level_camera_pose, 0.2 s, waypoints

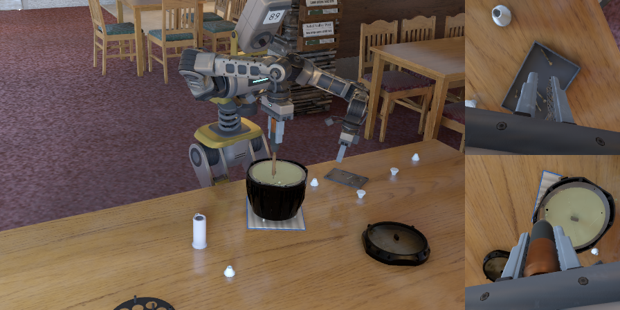R 146 665 1507, 0 100 0, -45 0 89, 31. L 434 908 1865, -21 98 -3, 30 10 95, 14. Base. Camera 991, 1 44 90, 100 -2 0
R537666627500600500455500589031 L609727716479598497530510595014 B500500500

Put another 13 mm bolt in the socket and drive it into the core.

R537666627500600500455500589000 L610729718488599499554508584015
